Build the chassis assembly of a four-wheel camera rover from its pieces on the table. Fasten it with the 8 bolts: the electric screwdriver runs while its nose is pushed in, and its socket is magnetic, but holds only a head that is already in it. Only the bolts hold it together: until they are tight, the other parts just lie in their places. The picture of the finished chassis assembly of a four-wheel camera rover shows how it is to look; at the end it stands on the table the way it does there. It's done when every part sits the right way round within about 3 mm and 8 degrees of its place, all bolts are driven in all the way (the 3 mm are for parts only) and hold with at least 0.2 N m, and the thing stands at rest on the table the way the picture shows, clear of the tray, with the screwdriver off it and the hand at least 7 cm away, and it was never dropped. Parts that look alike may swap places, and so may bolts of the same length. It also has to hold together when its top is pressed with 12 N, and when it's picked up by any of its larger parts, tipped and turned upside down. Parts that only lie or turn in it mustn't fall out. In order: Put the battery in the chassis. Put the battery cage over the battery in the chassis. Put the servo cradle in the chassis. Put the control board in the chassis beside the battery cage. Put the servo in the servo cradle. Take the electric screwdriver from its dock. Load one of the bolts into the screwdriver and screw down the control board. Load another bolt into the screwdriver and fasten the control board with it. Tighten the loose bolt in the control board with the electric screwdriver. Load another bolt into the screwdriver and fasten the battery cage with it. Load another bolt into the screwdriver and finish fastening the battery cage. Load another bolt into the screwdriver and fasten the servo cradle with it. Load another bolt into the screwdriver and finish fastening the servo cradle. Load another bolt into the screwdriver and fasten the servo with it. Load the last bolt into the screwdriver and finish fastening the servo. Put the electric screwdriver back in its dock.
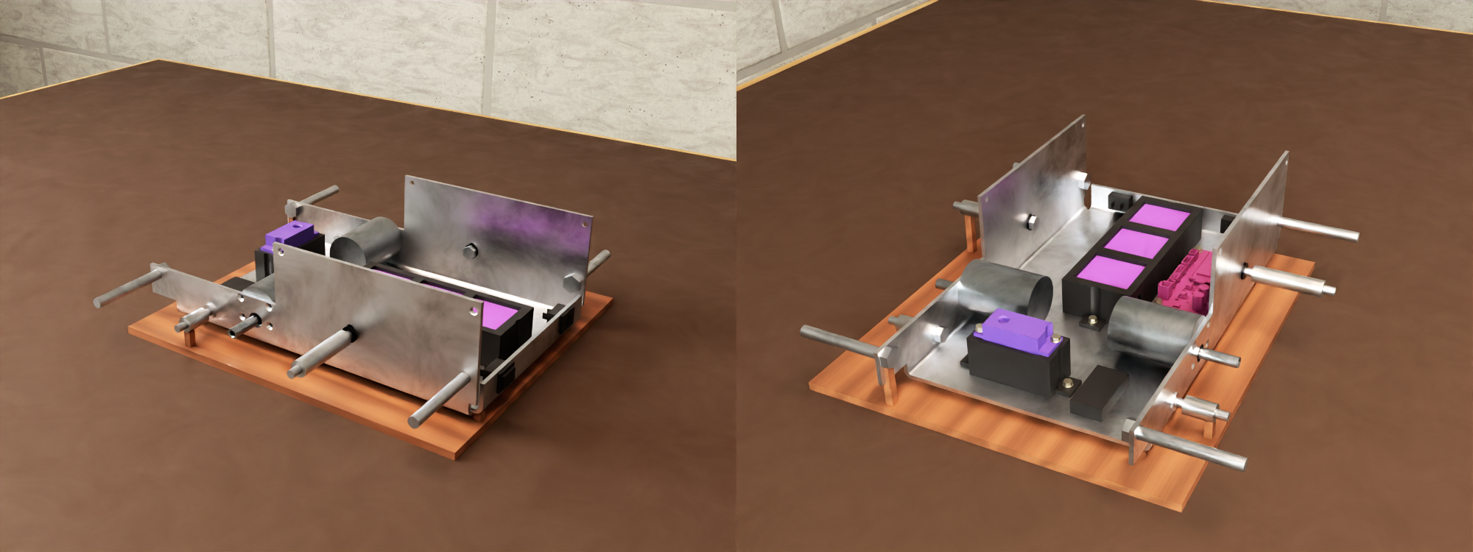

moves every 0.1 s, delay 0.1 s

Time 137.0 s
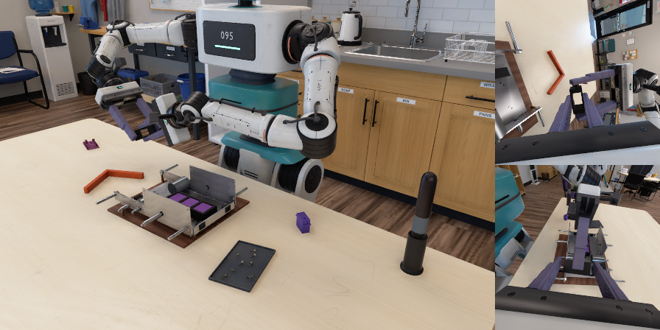C525 R428601524560562449434501425076e386545632 L425600527434545560466411529026e538578456

R496497503
R493494506
R488489511
R482486516501501500528 L500500500499500500500
R476487523505503499500 L502502499497501497500
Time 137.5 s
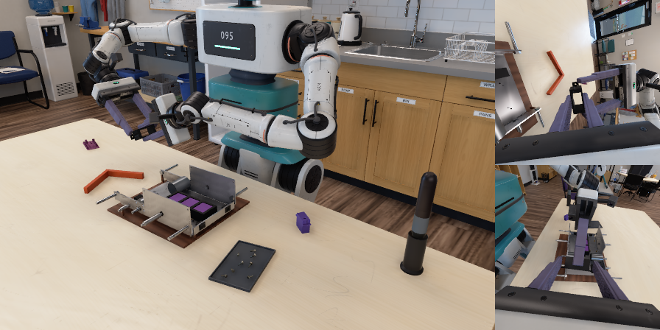C525 R422596530559562448433502426076e388543638 L425601527434546559465411530026e538578456

R473491527509505499500 L502504496496500494500
R471500530513510498500 L503508493492499490500
R469508533517514497500 L504512490488499485500
R468514536520516497500 L505515487485499481500
R467517537521518498500 L506516484483498478500
